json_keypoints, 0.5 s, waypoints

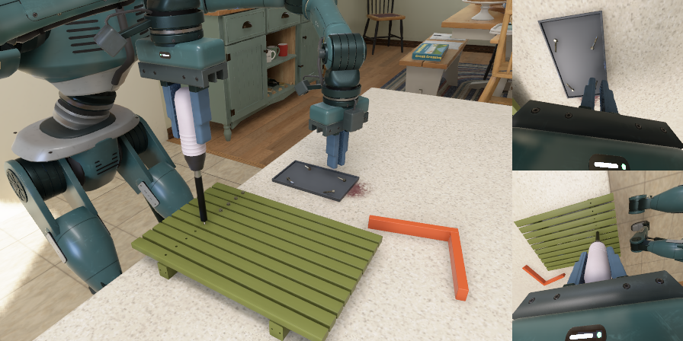R 425 -125 194, 1 1 -100, -100 0 -1, 33. L 516 167 42, 0 0 -100, 34 94 0, 10. Base. Camera 780 -465 394, -52 71 -48, 82 57 -4
{"right": {"points": [424.0, -125.2, 314.4, 451.3, -124.4, 194.6, 398.0, -124.6, 194.3]}, "left": {"points": [516.9, 166.8, 161.9, 521.6, 180.8, 41.8, 511.3, 152.6, 41.9]}, "base": [0.0, 0.0, 0.000]}

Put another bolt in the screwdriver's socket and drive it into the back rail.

{"right": {"points": [424.0, -127.5, 313.9, 434.8, -127.1, 194.0, 414.8, -127.2, 193.9]}, "left": {"points": [516.9, 166.9, 161.9, 521.7, 180.9, 41.9, 511.4, 152.7, 42.0]}}
